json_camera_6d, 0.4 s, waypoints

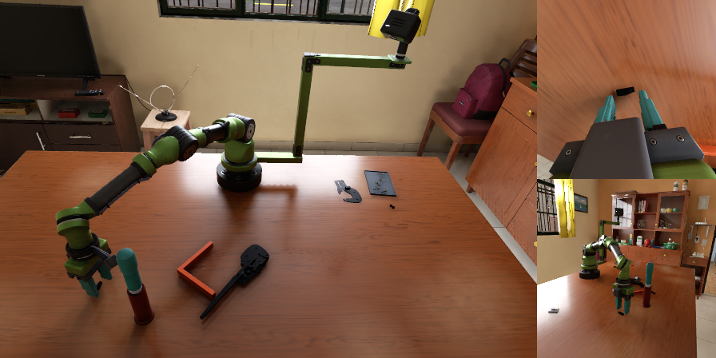R -436 269 884, -3 80 60, 26 -57 78, 44. Camera 797, 5 -79 -61
{"arm": {"position": [-0.436, 0.269, 0.884], "rotation": [-0.965, -0.179, 0.192, 0.261, -0.572, 0.778], "gripper": 0.044}}

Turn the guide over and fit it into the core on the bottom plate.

{"arm": {"position": [-0.437, 0.278, 0.891], "rotation": [-0.963, -0.200, 0.179, 0.263, -0.577, 0.773], "gripper": 0.044}}
